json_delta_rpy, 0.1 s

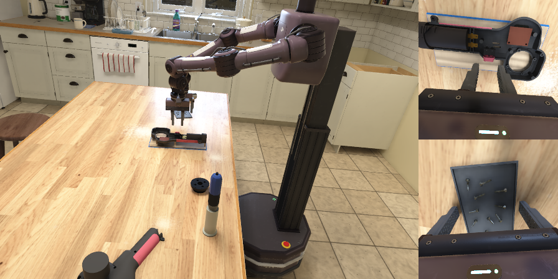R 567 -311 13, 0 1 -100, -94 -33 0, 110. L 557 25 100, -3 0 -100, 100 6 -3, 33. Base. Camera 431 1301 725, -2 -88 -48, -100 -2 9

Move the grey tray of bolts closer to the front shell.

{"right": {"rotation": {"roll": -0.1, "pitch": 0.1, "yaw": 0.0}, "grip": 0.64}}
